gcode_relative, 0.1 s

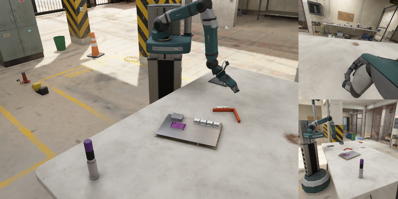R 299 504 63, -23 47 -85, 90 44 0, 0, tips 18 38 106, 19 51 108, 7 44 68. Base. Camera 1816 239 815, -86 -17 -48, -17 98 -4

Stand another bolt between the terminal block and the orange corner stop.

G91 G1 X15.9 Y-11.2 Z-3.3 A0.0 B0.0 C-1.9 S0.0
